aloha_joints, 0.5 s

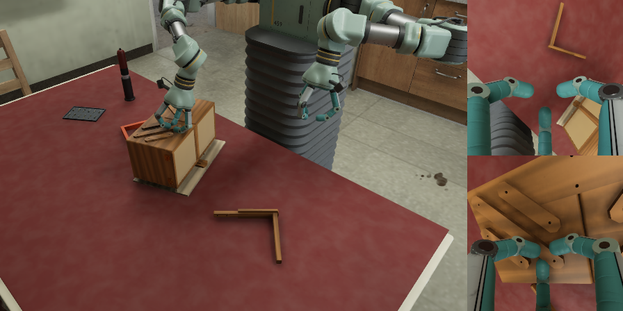R joints 94 9 -111 76 -126 86 71, 620 -48 170, 30 -13 -95, -86 40 -33, 16, tips 0 -15 129, 16 5 130, -16 5 131. L joints 98 70 -89 127 -130 103 25, 448 332 290, 32 -1 -95, 95 -1 32, 34, tips 0 25 133, 22 -12 132, -22 -13 133. Torso joints 398. Base. Camera 1219 777 835, -58 -54 -61, -68 73 -1
[1.717, 1.215, -1.547, 2.214, -2.271, 1.794, 0.433, 0.24, 0.000, 0.025, 0.133, 0.022, -0.012, 0.132, -0.022, -0.013, 0.133, 1.644, 0.155, -1.931, 1.323, -2.195, 1.500, 1.239, 0.12, 0.000, -0.015, 0.129, 0.016, 0.005, 0.130, -0.016, 0.005, 0.131, 0.398, 0.000, 0.000, 0.000]

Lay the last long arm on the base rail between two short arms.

[1.717, 1.214, -1.547, 2.213, -2.271, 1.794, 0.433, 0.24, 0.000, 0.025, 0.133, 0.022, -0.012, 0.132, -0.022, -0.013, 0.133, 1.643, 0.156, -1.931, 1.324, -2.195, 1.499, 1.240, 0.21, 0.000, -0.023, 0.133, 0.020, 0.012, 0.133, -0.020, 0.012, 0.133, 0.398, 0.000, 0.000, 0.000]
